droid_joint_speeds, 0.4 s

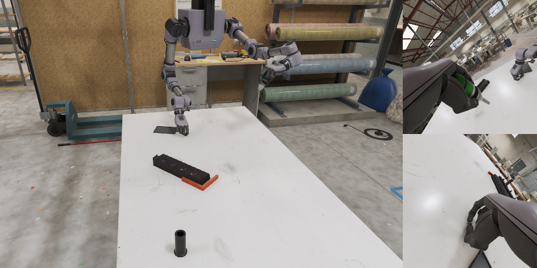R joints -19 3 93 -8 -36 9, 362 -315 -2, 3 -10 -99, 100 -6 3, 0, tips 15 36 108, 22 57 109, 5 43 74, -11 40 66, -27 37 60. L joints 64 -1 43 67 -102 -76, 649 54 385, -6 -47 -88, 8 88 -47, 29, tips 14 -24 124, 22 -68 125, 5 -68 125, -12 -43 56, -28 -40 51. Torso joints 563. Base. Camera 1844 -993 831, -78 43 -45, 47 88 2

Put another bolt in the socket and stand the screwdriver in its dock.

[0.00, 0.00, 0.00, 0.00, 0.00, 0.00, 0.99, 0.000, -0.003, 0.001, 0.000, 0.000, 0.000, 0.000, 0.000, 0.000, 0.000, 0.000, 0.000, 0.000, 0.000, 0.000, 0.00, 0.00, 0.00, 0.00, 0.00, 0.00, 0.86, 0.000, 0.004, 0.002, 0.000, -0.004, 0.001, 0.000, 0.000, 0.000, 0.000, 0.000, 0.000, 0.000, 0.000, 0.000, 0.000, 0.000, 0.000, 0.000]
